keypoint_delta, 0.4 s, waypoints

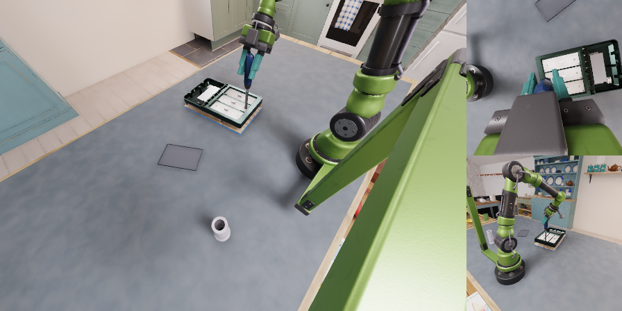R 45 318 539, -30 87 -40, -81 -1 58, 33. Camera 533, 0 84 55, 100 0 0

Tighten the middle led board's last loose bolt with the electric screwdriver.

R499500498473499520526500482
